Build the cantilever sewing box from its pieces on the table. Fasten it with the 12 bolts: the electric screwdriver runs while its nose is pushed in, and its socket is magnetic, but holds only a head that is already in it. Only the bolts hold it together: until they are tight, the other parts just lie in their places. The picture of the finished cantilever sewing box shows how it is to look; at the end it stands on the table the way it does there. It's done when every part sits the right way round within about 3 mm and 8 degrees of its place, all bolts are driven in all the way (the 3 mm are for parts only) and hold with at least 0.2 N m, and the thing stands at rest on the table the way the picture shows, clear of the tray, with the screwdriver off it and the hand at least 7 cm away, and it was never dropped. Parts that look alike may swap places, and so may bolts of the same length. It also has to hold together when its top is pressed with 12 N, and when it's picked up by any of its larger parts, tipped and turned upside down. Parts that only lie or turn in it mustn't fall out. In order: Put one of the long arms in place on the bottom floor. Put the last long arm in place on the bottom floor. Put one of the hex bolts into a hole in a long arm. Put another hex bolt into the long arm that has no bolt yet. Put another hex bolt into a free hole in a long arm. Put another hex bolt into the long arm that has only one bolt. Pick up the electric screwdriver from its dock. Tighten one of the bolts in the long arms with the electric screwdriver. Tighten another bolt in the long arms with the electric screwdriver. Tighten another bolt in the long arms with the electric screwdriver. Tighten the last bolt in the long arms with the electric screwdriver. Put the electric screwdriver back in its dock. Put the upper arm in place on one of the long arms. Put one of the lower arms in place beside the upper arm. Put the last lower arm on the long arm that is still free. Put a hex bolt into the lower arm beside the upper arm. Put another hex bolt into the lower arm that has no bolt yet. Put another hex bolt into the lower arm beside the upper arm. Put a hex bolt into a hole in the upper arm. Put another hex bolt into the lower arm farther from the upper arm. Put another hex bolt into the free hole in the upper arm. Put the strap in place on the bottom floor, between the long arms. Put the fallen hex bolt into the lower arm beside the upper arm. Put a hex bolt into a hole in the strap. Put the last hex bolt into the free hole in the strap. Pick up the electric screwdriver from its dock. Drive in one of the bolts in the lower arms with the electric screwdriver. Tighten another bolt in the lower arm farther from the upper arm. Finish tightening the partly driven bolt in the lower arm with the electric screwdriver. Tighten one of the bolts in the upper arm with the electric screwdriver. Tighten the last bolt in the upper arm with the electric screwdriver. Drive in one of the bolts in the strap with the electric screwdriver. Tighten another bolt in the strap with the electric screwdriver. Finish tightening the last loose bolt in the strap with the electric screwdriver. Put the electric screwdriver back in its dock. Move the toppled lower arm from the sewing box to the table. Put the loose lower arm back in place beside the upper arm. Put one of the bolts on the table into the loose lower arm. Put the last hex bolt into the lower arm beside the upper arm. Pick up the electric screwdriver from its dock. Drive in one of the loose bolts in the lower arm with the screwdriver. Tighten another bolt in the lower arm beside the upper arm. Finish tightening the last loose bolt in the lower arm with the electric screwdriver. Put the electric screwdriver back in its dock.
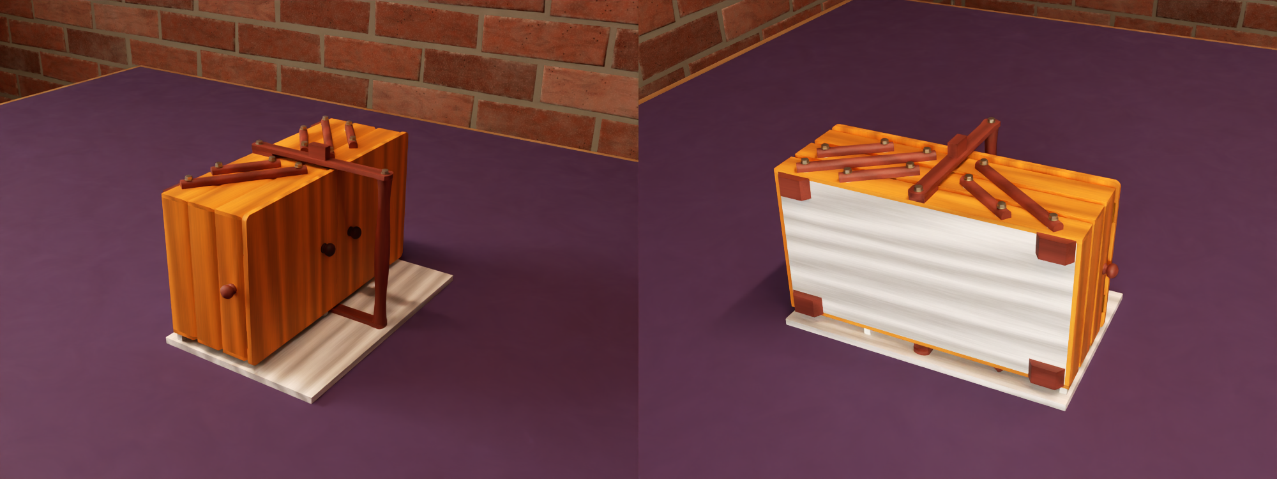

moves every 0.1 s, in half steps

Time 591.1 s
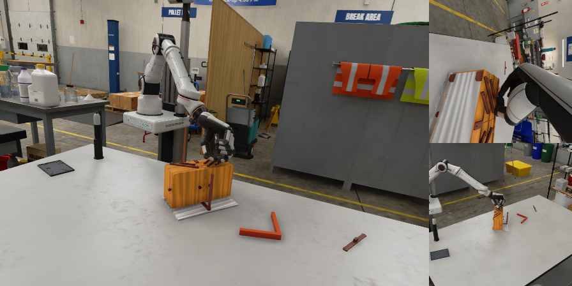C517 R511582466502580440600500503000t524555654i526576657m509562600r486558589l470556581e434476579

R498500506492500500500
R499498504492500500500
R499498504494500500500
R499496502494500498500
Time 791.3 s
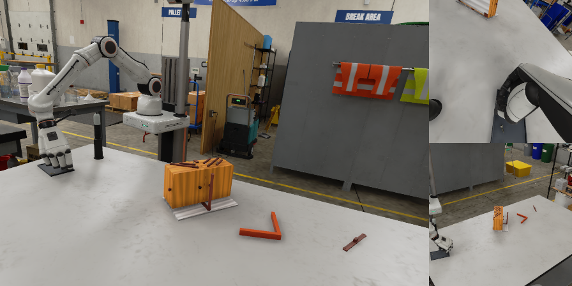C517 R347621504506596527561518423000t524558655i526575657m510562597r486559586l470557578e360486576

hold
R498500501
R496498499
R493498496
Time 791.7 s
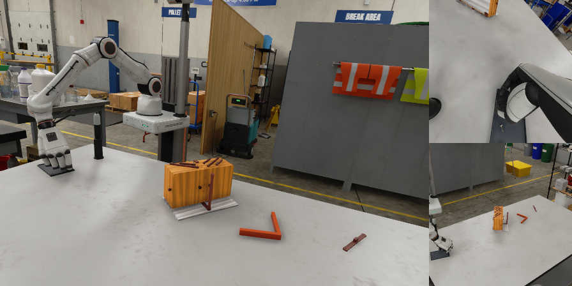C517 R346621504506596528561518423000t524558655i526575657m510562597r486559586l470557578e360487575

R493498496
R493498496
R493498496
R493498496
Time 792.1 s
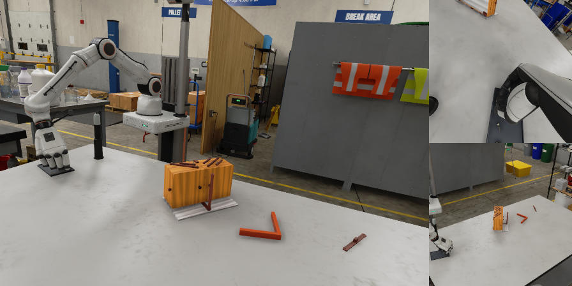C517 R344621503506596528561518423000t524558655i526575657m510562597r486559586l470557578e359488575

R493498496
R493498496
R492500498
R492498498
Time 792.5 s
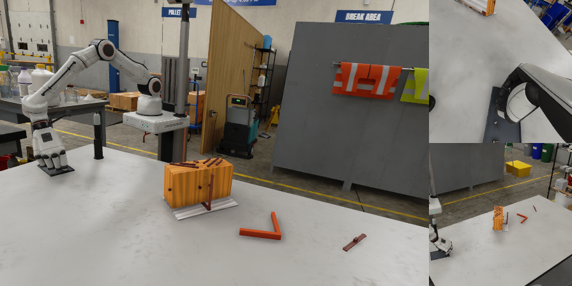C517 R342621502506596528561518423000t524558655i526575657m510562597r486559586l470557578e358489574

R493498496
R493498496
R493498496
R493498496
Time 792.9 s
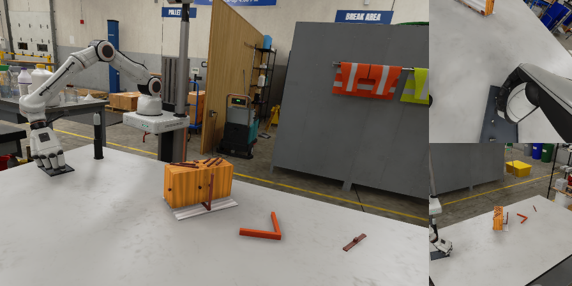C517 R341621500506596528561518423000t524558655i526575657m510562597r486559586l470557578e358491574

R493498496
R493498496
R493498496
R493498496
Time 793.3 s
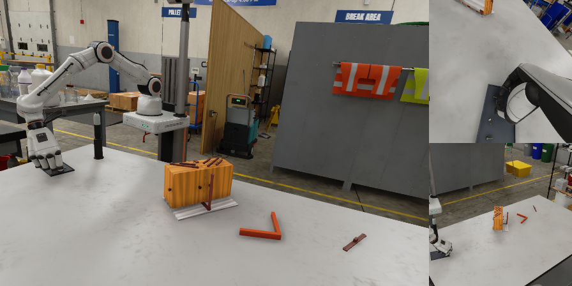C517 R339621499506596528561518423000t524558655i526575657m510562597r486559586l470557578e357492573

R493498496
R492498498498500499500
R490492497492502492500t500500499i500499499m499500502r500499502l501499502
R491486496486502484500t500498499i500503499m499500503r500498504l501498504
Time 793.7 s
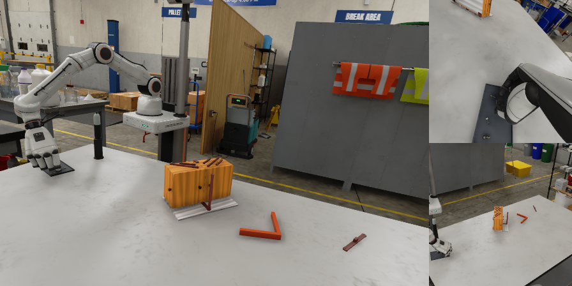C517 R338620498508596525561515422000t524557655i526575657m509562597r486559586l470557578e355494574

R487488488484502483500t500496500i499505500r500499507l500498504
R487492480487504486500t500496500m500500503r500499506l500498504
R487498478492502492500m500500503r500500503l500500503
R490500481m500500503r500500502
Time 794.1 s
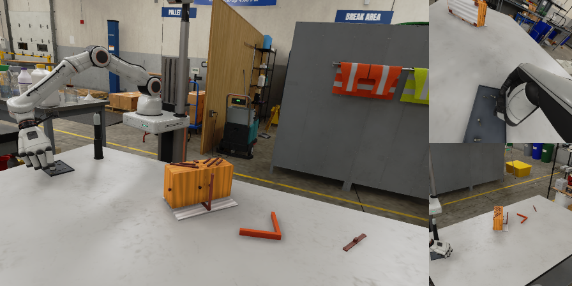C517 R335619493518597516561501421000t524553654i526580657m509562602r486557593l470555584e351498574

R494500490m500500503
Rm500500503l500500501
R501498502500502500500m500500503
hold
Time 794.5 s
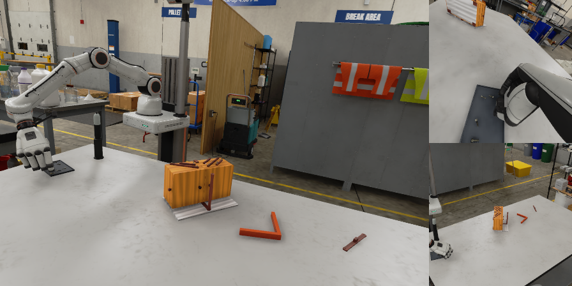C517 R335619492518597516561502421000t524553654i526581657m509562605r486557594l470555585e351500574

hold
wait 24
R501498502499500498500
R509500513493504494500
R515502522489510493500
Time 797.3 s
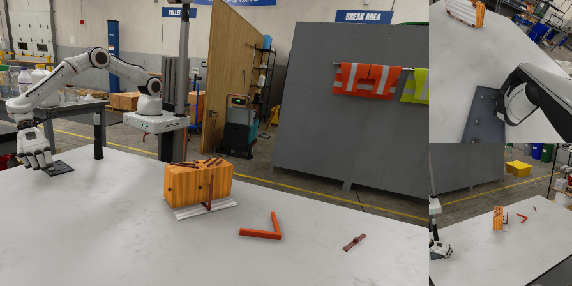C517 R335619492520597515560500420000t524553654i526581657m509562605r486557594l470555585e350499574

R515508522489510493500
R512512516491508494500
R506514508
R501508504
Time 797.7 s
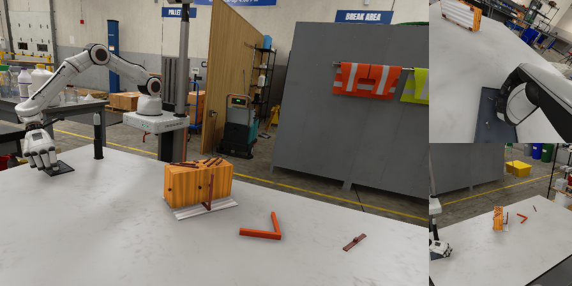C517 R338622496525597506554492417000t524553654i526581657m509562605r486557594l470555585e350496577

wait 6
R501500502
hold
hold
Rt500500501
hold
R500500500
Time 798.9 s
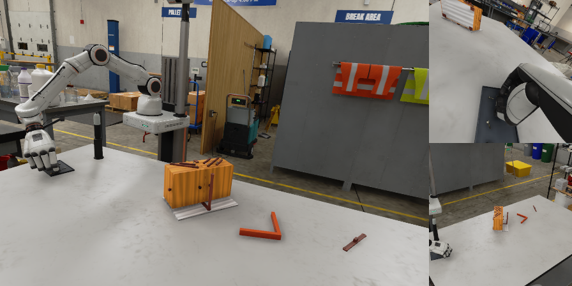C517 R338622496525597507555492417000t524553654i526581657m509562605r486557594l470555585e349496577

hold
Rt500500501
R501500502498500499500t500502500i500497499
Rt500504500i501494499
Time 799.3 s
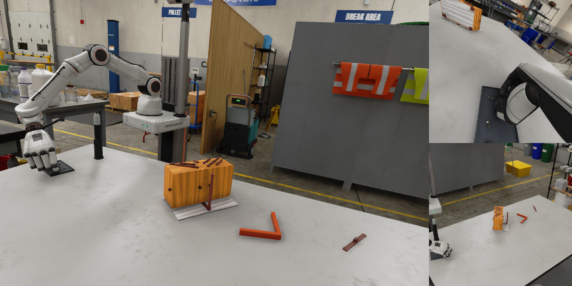C517 R338622496525597506555491417000t525554654i526580657m509562605r486557594l470555585e349496577

Rt500504500
Rt500504500i501495500
Rt500500499i500499499m500500499r500500499l500500499
Rt500500499m500500498r500500497l500501498
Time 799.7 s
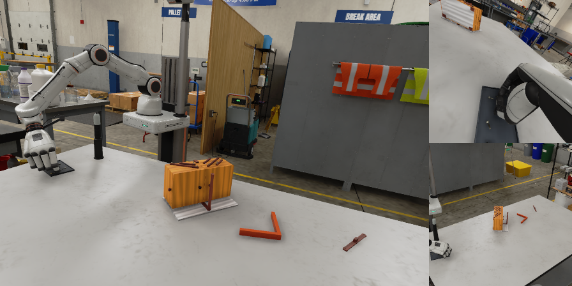C517 R338622496525597506554491417000t525556655i527577657m509562605r486557594l470555585e349496577

Rm500500497l500501497
R499496502m500500497r500501497
R499490502
R501486502m500500498l501500499
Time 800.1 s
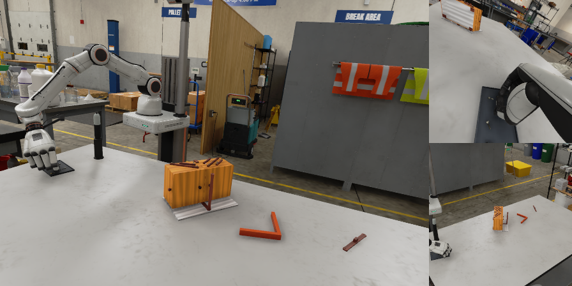C517 R338621496525597506554491417000t525555654i526577656m509562602r486558590l470556582e349496577

R502486501r500500499
R500488500
R499488502
R499490502
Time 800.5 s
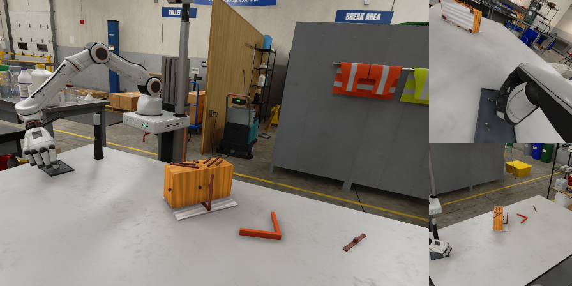C517 R338619496525597506554491417000t525555654i526577656m509562601r486558590l470556581e350494577

hold
hold
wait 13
R504496501
R513486499500496500500
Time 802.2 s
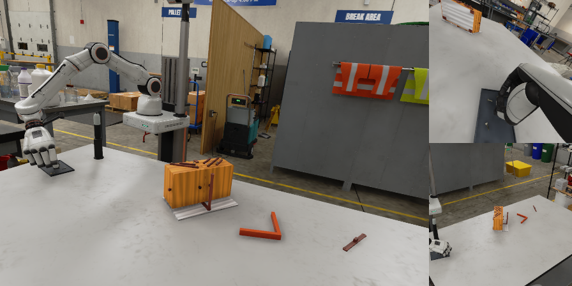C517 R339619496525597506554491417000t525555654i526577656m509562601r486558590l470556581e350494578

R524478494500492500500
R540476488500488500500
R554476483500484500500
R565472482498480501500
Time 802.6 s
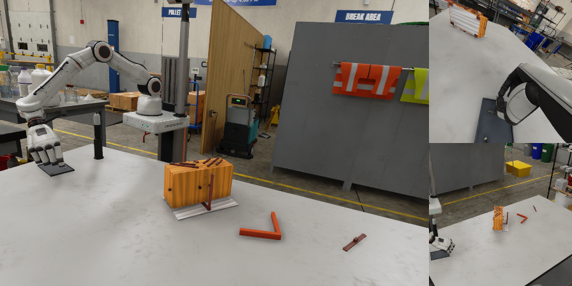C517 R345615494525597508560491421000t525555654i526577656m509562601r486558590l470556581e354492576

R575468480498476501500
R586464479498472501500
R591460476496472501500
R590460478494470500500
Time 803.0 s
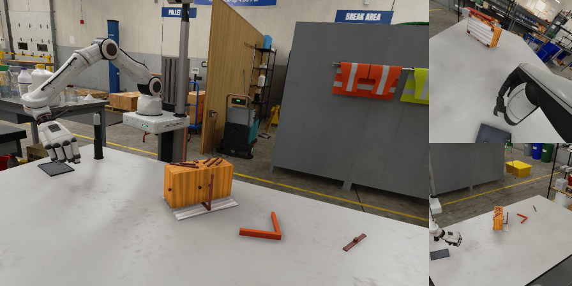C517 R365606488520597510576491436000t525555654i526577656m509562601r486558590l470556581e364488572

R589464482494470500500
R590462480492472498500
R592460480490472497500
R592460480490472499500
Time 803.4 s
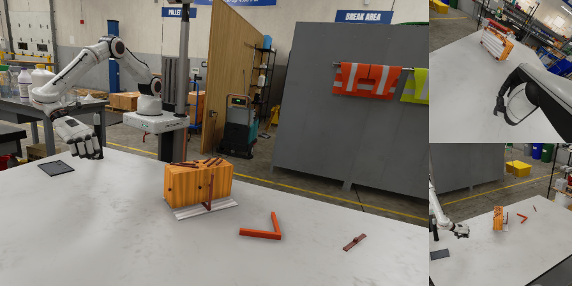C517 R385598483517598508589488455000t525555654i526577656m509562601r486558590l470556581e373485569

R592460480490472499500
R589462482488472499500
R589466484486472498500
R591468484486472498500
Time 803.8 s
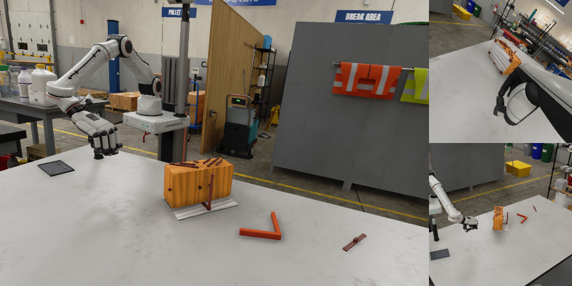C517 R405591478515599503596486477000t525555654i526577656m509562601r486558590l470556581e383483567

R591468484486474498500
R591466484484476498500
R589464482484476498500
R587466481484476498500
